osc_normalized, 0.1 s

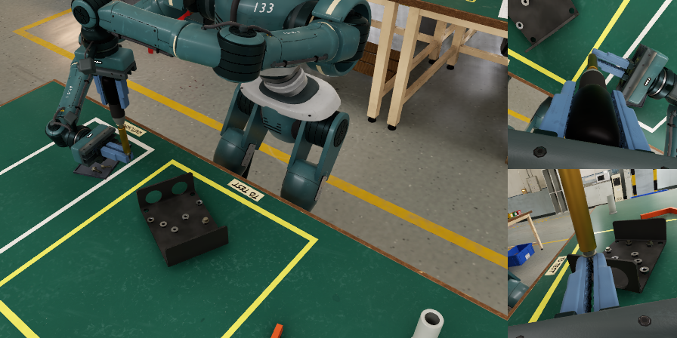R 429 -121 114, -17 99 0, 99 17 0, 5. L 430 -111 277, -2 -1 -100, 33 -94 1, 36. Base. Camera 961 697 867, -59 -47 -65, -62 79 -1

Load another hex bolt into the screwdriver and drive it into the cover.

[0.000, 0.000, 0.000, 0.000, 0.000, 0.000, 1.00, 0.000, -0.001, -0.011, 0.000, 0.000, 0.000, 1.00, 0.000, 0.000, 0.000]
